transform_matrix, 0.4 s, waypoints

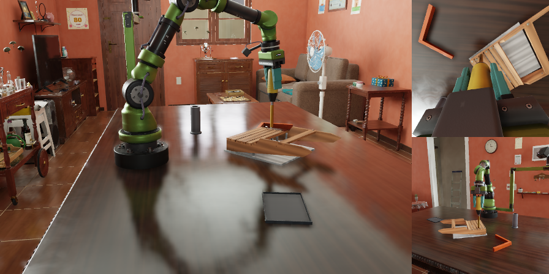R 469 141 209, 14 2 -99, 25 -97 2, 37. Camera 73 -1130 382, 11 96 -27, 99 -12 -2
matrix: 0.958 0.251 0.140 0.469 0.251 -0.968 0.016 0.141 0.140 0.019 -0.990 0.209; gripper: 0.037

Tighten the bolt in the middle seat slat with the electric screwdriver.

matrix: 0.958 0.250 0.140 0.467 0.251 -0.968 0.017 0.139 0.140 0.019 -0.990 0.208; gripper: 0.027
